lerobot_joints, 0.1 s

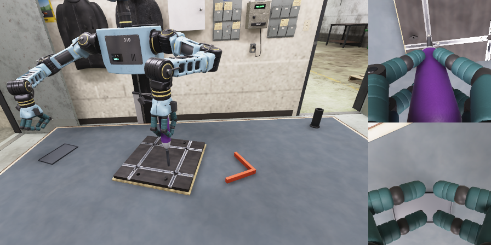R joints 33 64 -45 101 -113 86 33, 445 -350 106, 0 0 -100, -100 8 0, 6, tips 19 -11 109, 19 11 109, -19 11 109, -19 -11 109. L joints 65 59 -63 88 79 -95 18, 506 351 206, -3 -3 -100, -99 13 3, 7, tips 21 11 129, 19 -13 130, -19 -7 128, -19 9 129. Torso joints 738. Base. Camera 1052 589 548, -85 -26 -46, -27 96 -5
{"right_j1.pos": 33.4, "right_j2.pos": 63.6, "right_j3.pos": -45.2, "right_j4.pos": 100.7, "right_j5.pos": -113.1, "right_j6.pos": 85.8, "right_j7.pos": 33.3, "right_grip.pos": 5, "right_thumb_x.pos": 18.6, "right_thumb_y.pos": -11.3, "right_thumb_z.pos": 109.1, "right_index_x.pos": 18.6, "right_index_y.pos": 11.0, "right_index_z.pos": 108.9, "right_middle_x.pos": -18.6, "right_middle_y.pos": 11.0, "right_middle_z.pos": 108.9, "right_ring_x.pos": -18.6, "right_ring_y.pos": -10.7, "right_ring_z.pos": 108.9, "left_j1.pos": 65.4, "left_j2.pos": 59.3, "left_j3.pos": -63.4, "left_j4.pos": 87.6, "left_j5.pos": 79.3, "left_j6.pos": -95.1, "left_j7.pos": 17.7, "left_grip.pos": 7, "left_thumb_x.pos": 21.4, "left_thumb_y.pos": 11.0, "left_thumb_z.pos": 129.4, "left_index_x.pos": 18.6, "left_index_y.pos": -12.5, "left_index_z.pos": 130.0, "left_middle_x.pos": -18.6, "left_middle_y.pos": -6.6, "left_middle_z.pos": 128.3, "left_ring_x.pos": -18.6, "left_ring_y.pos": 9.4, "left_ring_z.pos": 128.9, "t1.pos": 737.9, "forward.pos": 0.0, "left.pos": 0.0, "turn_left.pos": 0.0}

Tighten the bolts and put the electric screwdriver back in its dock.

{"right_j1.pos": 33.4, "right_j2.pos": 63.6, "right_j3.pos": -45.2, "right_j4.pos": 100.7, "right_j5.pos": -113.1, "right_j6.pos": 85.8, "right_j7.pos": 33.2, "right_grip.pos": 6, "right_thumb_x.pos": 18.6, "right_thumb_y.pos": -11.4, "right_thumb_z.pos": 109.0, "right_index_x.pos": 18.6, "right_index_y.pos": 11.1, "right_index_z.pos": 108.8, "right_middle_x.pos": -18.6, "right_middle_y.pos": 11.1, "right_middle_z.pos": 108.9, "right_ring_x.pos": -18.6, "right_ring_y.pos": -10.8, "right_ring_z.pos": 108.9, "left_j1.pos": 66.6, "left_j2.pos": 56.0, "left_j3.pos": -64.0, "left_j4.pos": 87.4, "left_j5.pos": 78.3, "left_j6.pos": -96.1, "left_j7.pos": 13.6, "left_grip.pos": 0, "left_thumb_x.pos": 19.0, "left_thumb_y.pos": -0.9, "left_thumb_z.pos": 124.0, "left_index_x.pos": 18.6, "left_index_y.pos": 8.5, "left_index_z.pos": 119.4, "left_middle_x.pos": -18.6, "left_middle_y.pos": 8.5, "left_middle_z.pos": 120.4, "left_ring_x.pos": -18.6, "left_ring_y.pos": -7.7, "left_ring_z.pos": 120.2, "t1.pos": 738.0, "forward.pos": 0.0, "left.pos": 0.2, "turn_left.pos": 0.0}
